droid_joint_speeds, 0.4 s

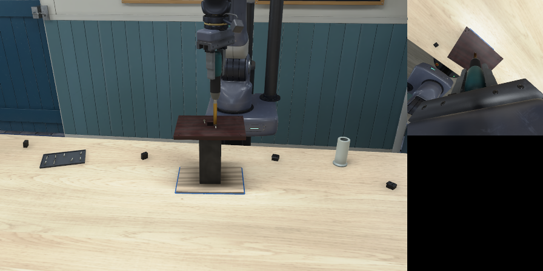R joints 5 21 69 1 90 -64, 497 -35 358, 0 0 -100, 86 -51 0, 35. Torso joints 466. Base. Camera 1507 50 649, -90 -11 -43, -11 99 -1

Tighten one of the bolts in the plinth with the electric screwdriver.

[-0.01, 0.00, 0.00, 0.00, -0.01, 0.01, 1.00, 0.000, 0.000, 0.000, 0.000]
